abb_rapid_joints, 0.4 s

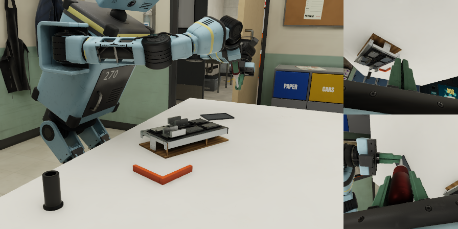R joints 116 -3 -69 58 -82 71 38, 580 167 286, 1 67 -74, 33 -70 -63, 33. L joints 104 53 -70 79 -65 81 113, 580 273 184, 0 -62 -78, 100 0 0, 2. Torso joints 387. Base. Camera 851 -1163 422, -37 89 -25, 92 39 2
T_ROB_R: MoveAbsJ [116.5,-2.7,-68.7,58.1,-81.8,70.6,38.5], vmax, fine, tool0;
T_ROB_R: g_MoveTo 33.2;
T_ROB_L: MoveAbsJ [104.3,52.5,-69.5,78.5,-64.9,81.2,113.1], vmax, fine, tool0;
T_ROB_L: g_MoveTo 1.9;
Set_torso [387.2];
Set_base [0.0,0.0,0.0];

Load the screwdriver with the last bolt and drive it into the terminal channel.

T_ROB_R: MoveAbsJ [116.5,-2.6,-68.6,58.3,-81.8,70.6,38.6], vmax, fine, tool0;
T_ROB_R: g_MoveTo 0.5;
T_ROB_L: MoveAbsJ [104.5,52.4,-69.5,78.7,-64.9,81.2,113.5], vmax, fine, tool0;
T_ROB_L: g_MoveTo 0.0;
Set_base [0.0,0.1,0.0];
